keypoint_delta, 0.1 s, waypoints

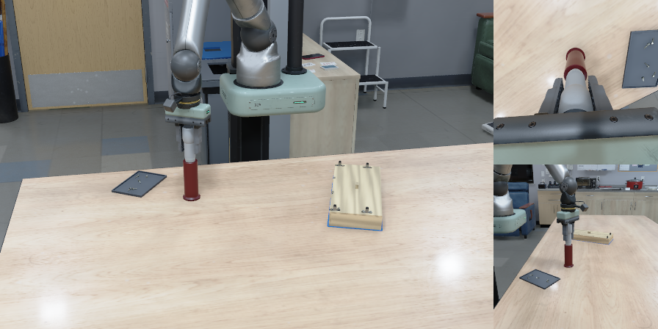R -153 624 1575, 0 100 1, -94 0 34, 35. Base. Camera 771, 0 39 92, 100 0 0

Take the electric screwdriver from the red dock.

R500496500467501512532501489 B500501500
